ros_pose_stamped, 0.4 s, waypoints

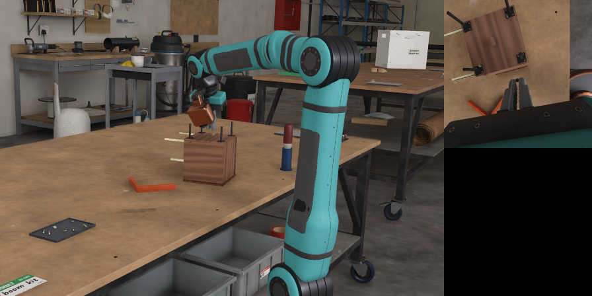R 532 -279 216, 7 -34 -94, -98 -18 -1, 6. Base. Camera -501 1337 555, 51 -83 -21, -85 -53 3
pose: {position: {x: 0.5319, y: -0.2786, z: 0.2156}, orientation: {x: 0.756, y: -0.631, z: 0.137, w: 0.110}}
gripper: {position: 0.0061}
base: {forward: 0.0000, left: 0.0000, turn_left: 0.000}

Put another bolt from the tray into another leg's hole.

pose: {position: {x: 0.5315, y: -0.3143, z: 0.1813}, orientation: {x: 0.751, y: -0.629, z: 0.158, w: 0.125}}
gripper: {position: 0.0000}
base: {forward: -0.0002, left: 0.0005, turn_left: 0.000}
